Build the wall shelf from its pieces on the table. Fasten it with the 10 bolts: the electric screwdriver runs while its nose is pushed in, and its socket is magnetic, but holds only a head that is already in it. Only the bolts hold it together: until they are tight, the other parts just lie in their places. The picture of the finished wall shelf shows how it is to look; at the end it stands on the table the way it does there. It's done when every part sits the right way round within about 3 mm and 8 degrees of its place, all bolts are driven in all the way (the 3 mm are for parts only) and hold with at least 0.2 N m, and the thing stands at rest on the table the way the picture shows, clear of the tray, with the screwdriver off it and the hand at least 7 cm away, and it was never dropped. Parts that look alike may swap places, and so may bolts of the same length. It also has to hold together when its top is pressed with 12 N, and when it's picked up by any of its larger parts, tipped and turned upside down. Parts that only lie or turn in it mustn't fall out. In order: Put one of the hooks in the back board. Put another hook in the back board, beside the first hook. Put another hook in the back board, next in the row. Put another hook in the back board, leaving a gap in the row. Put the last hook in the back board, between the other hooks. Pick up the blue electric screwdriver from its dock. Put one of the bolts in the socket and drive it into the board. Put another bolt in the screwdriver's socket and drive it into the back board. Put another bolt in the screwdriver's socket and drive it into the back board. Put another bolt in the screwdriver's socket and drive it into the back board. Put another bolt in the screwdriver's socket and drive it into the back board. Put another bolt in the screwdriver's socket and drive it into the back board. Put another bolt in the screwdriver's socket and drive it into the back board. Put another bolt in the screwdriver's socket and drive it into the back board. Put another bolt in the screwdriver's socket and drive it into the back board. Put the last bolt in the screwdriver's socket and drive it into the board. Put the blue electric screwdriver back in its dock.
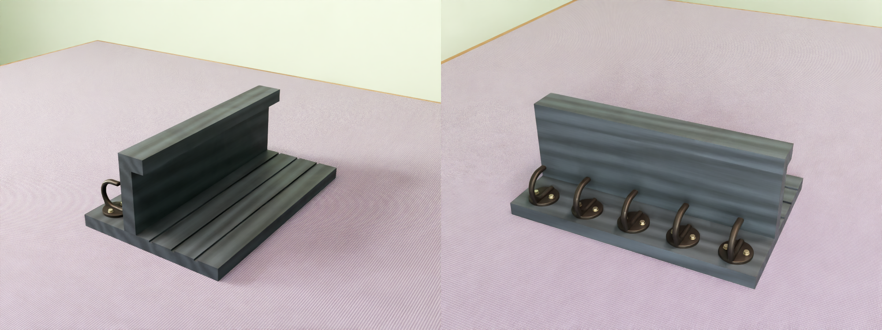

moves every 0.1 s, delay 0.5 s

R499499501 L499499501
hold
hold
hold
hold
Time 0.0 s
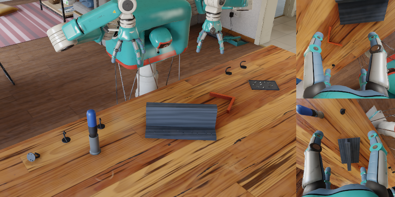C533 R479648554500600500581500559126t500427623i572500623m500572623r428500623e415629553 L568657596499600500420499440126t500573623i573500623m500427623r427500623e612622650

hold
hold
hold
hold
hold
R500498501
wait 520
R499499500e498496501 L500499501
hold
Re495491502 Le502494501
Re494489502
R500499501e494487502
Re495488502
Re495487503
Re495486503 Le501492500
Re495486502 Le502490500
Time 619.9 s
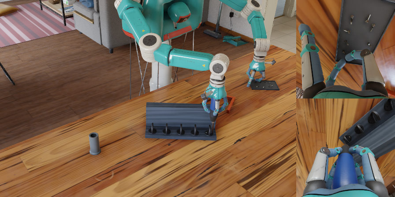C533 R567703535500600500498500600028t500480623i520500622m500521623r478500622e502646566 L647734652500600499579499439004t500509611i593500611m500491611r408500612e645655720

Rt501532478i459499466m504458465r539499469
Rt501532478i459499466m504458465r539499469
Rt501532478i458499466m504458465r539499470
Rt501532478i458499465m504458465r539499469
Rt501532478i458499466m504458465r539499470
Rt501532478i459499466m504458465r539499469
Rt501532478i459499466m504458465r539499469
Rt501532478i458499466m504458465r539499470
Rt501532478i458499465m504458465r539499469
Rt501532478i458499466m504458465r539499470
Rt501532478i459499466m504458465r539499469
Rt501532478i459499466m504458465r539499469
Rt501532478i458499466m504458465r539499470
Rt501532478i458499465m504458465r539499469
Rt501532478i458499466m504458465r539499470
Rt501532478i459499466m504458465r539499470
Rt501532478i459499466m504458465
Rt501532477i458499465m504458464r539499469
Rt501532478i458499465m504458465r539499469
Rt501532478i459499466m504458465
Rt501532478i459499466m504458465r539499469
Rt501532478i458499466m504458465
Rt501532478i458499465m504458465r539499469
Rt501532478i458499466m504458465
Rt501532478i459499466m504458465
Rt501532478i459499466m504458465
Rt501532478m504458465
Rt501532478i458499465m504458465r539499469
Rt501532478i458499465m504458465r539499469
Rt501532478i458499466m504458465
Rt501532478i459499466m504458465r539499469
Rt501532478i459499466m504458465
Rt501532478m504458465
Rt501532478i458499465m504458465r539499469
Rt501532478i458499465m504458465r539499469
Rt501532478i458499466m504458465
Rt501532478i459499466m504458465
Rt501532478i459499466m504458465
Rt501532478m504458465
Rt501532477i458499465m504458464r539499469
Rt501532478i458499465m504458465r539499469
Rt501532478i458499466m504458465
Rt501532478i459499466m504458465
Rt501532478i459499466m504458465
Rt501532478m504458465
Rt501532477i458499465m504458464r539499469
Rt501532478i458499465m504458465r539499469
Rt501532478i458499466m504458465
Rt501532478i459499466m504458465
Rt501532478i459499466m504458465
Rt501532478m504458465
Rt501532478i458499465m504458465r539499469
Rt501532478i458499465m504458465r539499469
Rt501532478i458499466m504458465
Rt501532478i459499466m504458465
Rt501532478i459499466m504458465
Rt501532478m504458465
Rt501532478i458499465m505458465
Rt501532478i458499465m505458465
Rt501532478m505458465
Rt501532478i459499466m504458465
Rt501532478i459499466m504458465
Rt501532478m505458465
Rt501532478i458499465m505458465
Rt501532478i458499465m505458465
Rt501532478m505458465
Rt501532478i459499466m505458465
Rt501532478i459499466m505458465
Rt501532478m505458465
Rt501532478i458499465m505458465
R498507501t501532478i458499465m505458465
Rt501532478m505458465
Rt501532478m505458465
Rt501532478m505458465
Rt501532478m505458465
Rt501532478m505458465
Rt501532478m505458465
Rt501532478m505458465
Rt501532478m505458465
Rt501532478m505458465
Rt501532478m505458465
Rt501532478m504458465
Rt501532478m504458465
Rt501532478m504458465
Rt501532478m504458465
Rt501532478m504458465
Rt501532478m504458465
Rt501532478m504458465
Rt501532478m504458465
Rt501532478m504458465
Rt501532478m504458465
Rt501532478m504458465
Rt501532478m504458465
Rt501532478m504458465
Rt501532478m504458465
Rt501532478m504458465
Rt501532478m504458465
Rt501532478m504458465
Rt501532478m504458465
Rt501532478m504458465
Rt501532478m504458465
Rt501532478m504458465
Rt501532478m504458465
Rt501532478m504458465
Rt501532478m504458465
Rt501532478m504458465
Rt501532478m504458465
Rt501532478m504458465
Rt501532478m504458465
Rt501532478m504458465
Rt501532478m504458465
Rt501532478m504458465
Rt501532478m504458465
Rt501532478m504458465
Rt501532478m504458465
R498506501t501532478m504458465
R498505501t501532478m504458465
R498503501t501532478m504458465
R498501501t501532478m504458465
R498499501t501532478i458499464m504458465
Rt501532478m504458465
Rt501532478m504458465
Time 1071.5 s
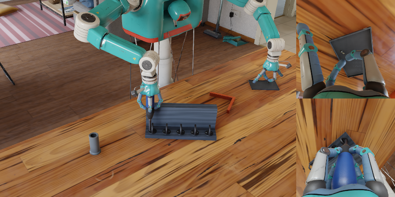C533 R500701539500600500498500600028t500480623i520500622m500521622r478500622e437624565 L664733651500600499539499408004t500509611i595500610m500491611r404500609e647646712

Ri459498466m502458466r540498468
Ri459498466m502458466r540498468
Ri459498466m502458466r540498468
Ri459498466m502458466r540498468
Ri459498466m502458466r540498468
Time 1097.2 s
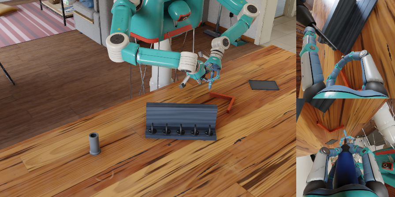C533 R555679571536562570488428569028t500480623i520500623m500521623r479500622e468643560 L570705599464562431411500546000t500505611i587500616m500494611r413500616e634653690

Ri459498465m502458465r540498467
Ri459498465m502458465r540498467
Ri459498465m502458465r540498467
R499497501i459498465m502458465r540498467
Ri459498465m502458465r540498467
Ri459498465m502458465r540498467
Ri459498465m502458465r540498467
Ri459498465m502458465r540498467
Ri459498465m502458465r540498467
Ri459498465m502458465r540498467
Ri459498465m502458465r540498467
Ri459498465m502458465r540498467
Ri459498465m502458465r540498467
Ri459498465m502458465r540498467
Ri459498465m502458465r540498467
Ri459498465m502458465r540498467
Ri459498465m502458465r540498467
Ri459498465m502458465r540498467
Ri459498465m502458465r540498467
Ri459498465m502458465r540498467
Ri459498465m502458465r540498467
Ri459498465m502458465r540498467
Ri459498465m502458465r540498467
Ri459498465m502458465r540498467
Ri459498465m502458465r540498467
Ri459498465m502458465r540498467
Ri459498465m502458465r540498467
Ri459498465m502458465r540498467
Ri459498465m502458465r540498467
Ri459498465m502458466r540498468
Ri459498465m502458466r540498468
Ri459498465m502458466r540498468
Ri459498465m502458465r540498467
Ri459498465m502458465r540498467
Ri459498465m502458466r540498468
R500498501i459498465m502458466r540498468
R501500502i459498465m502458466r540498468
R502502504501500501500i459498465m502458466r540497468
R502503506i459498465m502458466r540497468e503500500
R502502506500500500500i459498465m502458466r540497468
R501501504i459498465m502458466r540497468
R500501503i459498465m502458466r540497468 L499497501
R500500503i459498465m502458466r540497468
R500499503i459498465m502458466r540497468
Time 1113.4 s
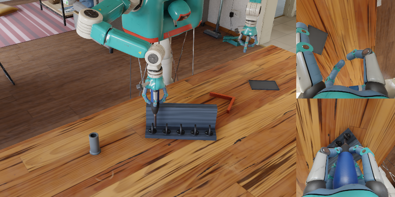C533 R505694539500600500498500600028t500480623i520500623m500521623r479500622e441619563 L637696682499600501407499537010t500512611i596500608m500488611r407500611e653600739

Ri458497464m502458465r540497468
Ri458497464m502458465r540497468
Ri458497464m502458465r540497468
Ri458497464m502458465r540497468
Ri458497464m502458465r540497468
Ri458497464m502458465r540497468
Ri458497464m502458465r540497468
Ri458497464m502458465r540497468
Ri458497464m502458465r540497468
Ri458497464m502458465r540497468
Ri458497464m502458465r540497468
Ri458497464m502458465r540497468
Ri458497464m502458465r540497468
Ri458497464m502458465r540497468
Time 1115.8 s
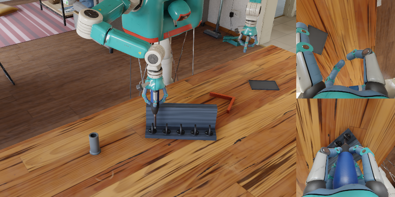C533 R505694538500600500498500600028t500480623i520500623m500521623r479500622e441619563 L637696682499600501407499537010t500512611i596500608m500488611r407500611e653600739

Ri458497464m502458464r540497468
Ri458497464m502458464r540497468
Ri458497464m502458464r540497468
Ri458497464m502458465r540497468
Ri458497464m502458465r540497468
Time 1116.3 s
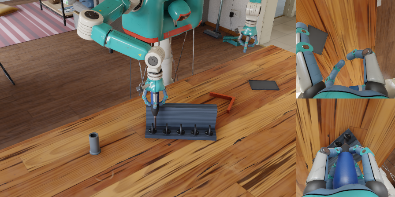C533 R505696538500600500499500600028t500480623i520500623m500521623r479500622e441620563 L637696682499600501407499537010t500512611i596500608m500488611r407500611e653600739

Ri458497464m502458464r540497468
Ri458497464m502458464r540497468
Ri458497464m502458464r540497468
Ri458497464m502458464r540497468
Ri458497464m502458464r540497468
Ri458497464m502458464r540497468
Ri458497464m502458464r540497468
Ri458497464m502458464r540497468
Ri458497464m502458464r540497468
Ri458497464m502458464r540497468
Ri458497464m502458464r540497468
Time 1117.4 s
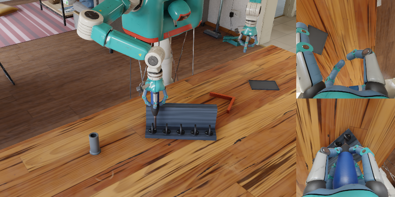C533 R505696538500600500498500600028t500480623i520500623m500521623r479500622e441620563 L637696682499600501407499537010t500512611i596500608m500488611r407500611e653600739

Ri458497464m502458464r540497468
Ri458497464m502458464r540497468
Ri458497464m502458464r540497468
Ri458497464m502458464r540497468
Ri458497464m502458464r540497468
Ri458497464m502458464r540497468
Ri458497464m502458464r540497468
Ri458497464m502458464r540497468
Ri458497464m502458464r540497468
Ri458497464m502458464r540497468
R499498502i458497464m502458464r540497468
R499499502i458497464m502458464r540497468
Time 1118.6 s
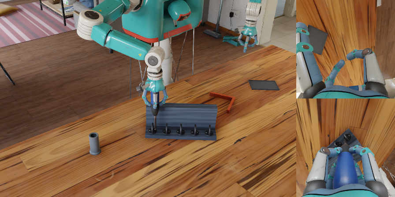C533 R505696538500600500498500600028t500480623i520500623m500521623r479500622e441620563 L637696682499600501407499537010t500512611i596500608m500488611r407500611e653600739

R499500502i458497464m502458464r540497468
R500501502i458497464m502458464r540497468
R499501501i458497464m502458465r540497469
R499501500i458497464m502458465r540497469
R499502500i458497464m502458465r540497469
R499504501i458497464m502458465r540497469
R499504501i458497464m502458465r540497469
R499497500i458497464m502458465r540497468
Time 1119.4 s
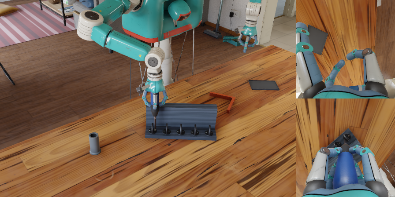C533 R505698539500600500498500600028t500480623i520500623m500521623r479500622e441621563 L637696682499600501407499537010t500512611i596500608m500488611r407500611e653600739

Ri458497464m502458465r540497468
Ri458497464m502458465r540497469
Ri458497464m502458465r540497469
Ri458497464m502458465r540497469
Ri458497464m502458465r540497469
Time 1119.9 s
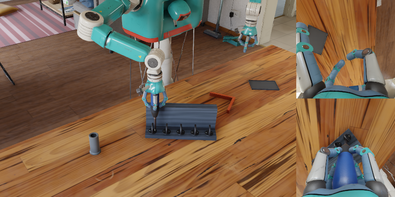C533 R505699539500600500498500600028t500480623i520500622m500521623r478500622e441621563 L637696682499600501407499537010t500512611i596500608m500488611r407500611e653600739

Ri458497464m502458465r540497469
Ri458497464m502458465r540497469
Ri458497464m502458465r540497469
Ri458497464m502458465r540497469
R500499501i458497464m502458465r540497469
R500500501i458497464m502458465r540497469
R500501501i458497464m502458465r540497469
R500500501i458497464m502458465r540497469
R500500501i458497464m502458465r540497469
R500502501i458497464m502458465r540497469
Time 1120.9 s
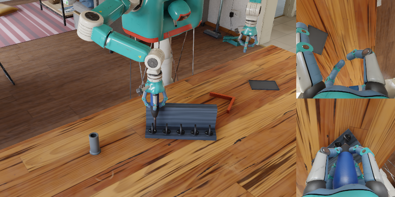C533 R505698538500600500498500600028t500480623i520500623m500521623r478500622e441621563 L637696682499600501407499537010t500512611i596500608m500488611r407500611e653600739

R499503501i458497464m502458465r540497469
R499503501i458497464m502458465r540497469
Ri458497464m502458465r540497469
R500502501i458497464m502458465r540497469
R500503501i458497464m502458465r540497469
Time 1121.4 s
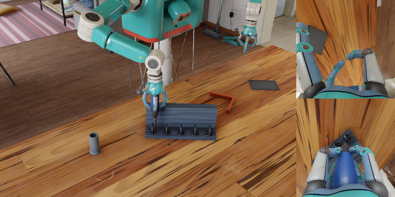C533 R505699539500600500498500600028t500480623i520500622m500521623r478500622e441622563 L637696682499600501407499537010t500512611i596500608m500488611r407500611e653600739

Ri458497464m502458465r540497469
R499503501i459497465m502458465r540497469
Ri459497465m502458465r540497469
R499503502i459497465m502458465r540497469
Ri459497465m502458465r540497469
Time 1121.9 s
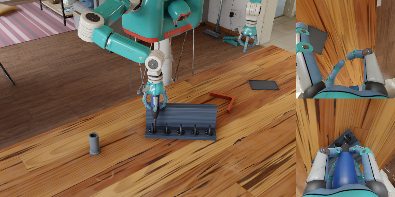C533 R505700539500600500498500600028t500480623i520500622m500521623r478500622e442622563 L637696682499600501407499537010t500512611i596500608m500488611r407500611e653600739

Ri459497465m502458465r540497469
Ri459497465m502458465r540497469
R499503500i459497465m502458465r540497469
Ri459497465m502458465r540497469
R499503501i459497465m502458465r540497468
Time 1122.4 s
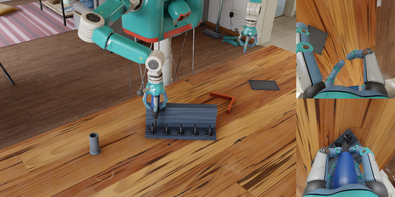C533 R505700539500600500499500600028t500480623i520500622m500521623r478500622e442623563 L637696682499600501407499537010t500512611i596500608m500488611r407500611e653600739

R499503502i459497465m502458465r540497468
Ri459497465m502458465r540497468
R499503501i459497466m502458465r540497469
Ri459497466m502458465r540497469
R499503501i459497465m502458465r540497468
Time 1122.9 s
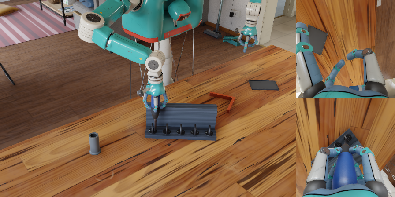C533 R505701539500600500498500600028t500480623i520500622m500521623r478500622e442623563 L637696682499600501407499537010t500512611i596500608m500488611r407500611e653600739

Ri459497465m502458465r540497469
R498504500i459497465m502458465r540497468
Ri459497466m502458465r540497469
Ri459497465m502458465r540497468
R499503502i459497465m502458465r540497468
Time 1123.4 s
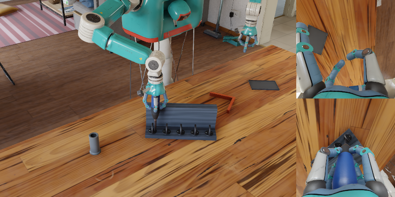C533 R505701539500600500498500600028t500480623i520500622m500521623r478500622e442623563 L637696682499600501407499537010t500512611i596500608m500488611r407500611e653600739

Ri459497465m502458465r540497468
R498503502i459497465m502458465r540497468
Ri459497465m502458465r540497468
Ri459497465m502458465r540497468
Ri459497465m502458465r540497468
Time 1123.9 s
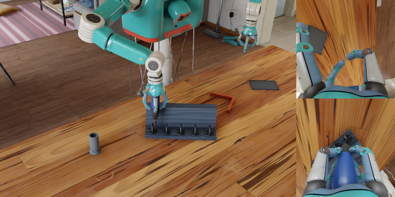C533 R505701538500600500498500600028t500480623i520500622m500521623r478500622e442623563 L637696683499600501407499537010t500512611i596500608m500488611r407500611e653600739

Ri459497465m502458465r540497468
Ri459497465m502458465r540497468
Ri459497465m502458465r540497468
Ri459497466m502458465r540497469
R498504500501500500500i459497466m502458465r540497469
